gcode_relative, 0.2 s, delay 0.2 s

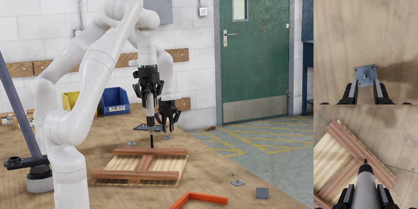R 444 108 233, 0 2 -100, 97 26 0, 32. L 601 343 52, 0 0 -100, -100 0 0, 22. Camera -75 -1509 584, 31 93 -21, 94 -33 -5

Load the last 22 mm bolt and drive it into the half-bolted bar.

T1 G91 G1 X-0.8 Y0.0 Z-0.3 A0.0 B0.0 C0.0 S22.4
